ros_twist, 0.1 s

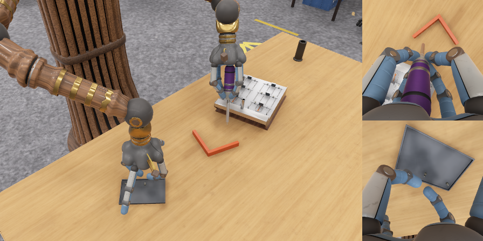R 719 -305 792, -1 0 -100, -89 -45 1, 12, tips 0 -16 163, 146 0 157, 0 16 163, -146 0 158. L 727 84 937, 35 -26 -90, -23 -95 19, 19, tips 0 20 176, 21 0 177, 0 -19 177, -17 0 177. Base. Camera 1260 -659 1630, -53 51 -68, 69 72 0

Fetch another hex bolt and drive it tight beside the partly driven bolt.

right_twist: {linear: {x: 0.000, y: 0.000, z: 0.000}, angular: {x: 0.00, y: 0.00, z: 0.00}}
right_gripper: {position: 0.013}
right_thumb: {thumb_x: 0.000, thumb_y: 0.000, thumb_z: 0.000}
right_index: {index_x: 0.000, index_y: 0.000, index_z: 0.000}
right_middle: {middle_x: 0.000, middle_y: 0.000, middle_z: 0.000}
right_ring: {ring_x: 0.000, ring_y: 0.000, ring_z: 0.000}
left_twist: {linear: {x: 0.080, y: 0.194, z: 0.063}, angular: {x: 0.29, y: 0.39, z: 0.05}}
left_gripper: {position: 0.004}
left_thumb: {thumb_x: 0.000, thumb_y: 0.000, thumb_z: 0.000}
left_index: {index_x: 0.000, index_y: 0.000, index_z: 0.000}
left_middle: {middle_x: 0.000, middle_y: 0.000, middle_z: 0.000}
left_ring: {ring_x: 0.000, ring_y: 0.000, ring_z: 0.000}
cmd_vel: {linear: {x: 0.000, y: 0.000}, angular: {z: 0.00}}
